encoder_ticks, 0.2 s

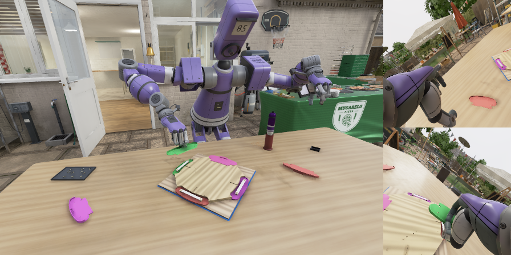R joints 55 103 -47 133 41 -19 51, 433 -301 139, 24 8 -97, 91 34 25, 0, tips 18 38 106, 20 51 106, 7 45 63, -10 43 56. L joints 7 74 47 135 81 -67 17, 428 303 272, 24 -9 -97, -91 32 -26, 41, tips 15 -8 118, 15 -86 119, 6 -43 74, -10 -40 66. Torso joints 369. Base. Camera 1044 -389 464, -91 19 -36, 22 98 -3
2669,3225,1509,3565,2519,1829,2625,0,18,38,106,20,51,106,7,45,63,-10,43,56,2131,2891,2582,3588,2964,1291,2242,41,15,-8,118,15,-86,119,6,-43,74,-10,-40,66,369,0,0,2048

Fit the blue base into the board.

2671,3228,1506,3566,2516,1833,2628,0,21,52,98,23,37,95,7,45,63,-10,43,56,2131,2891,2584,3592,2962,1289,2247,41,15,-8,118,15,-86,119,6,-44,73,-10,-40,66,369,0,21,2048
